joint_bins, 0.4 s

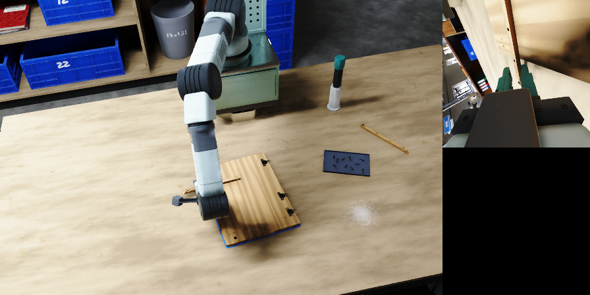R joints 23 82 16 60 -31 93 -95, 402 -206 38, -79 -9 -60, 60 7 -80, 20. Camera 1352 -247 1173, -70 9 -71, 18 98 -6

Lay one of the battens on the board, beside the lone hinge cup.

148 71 141 221 123 28 151 70
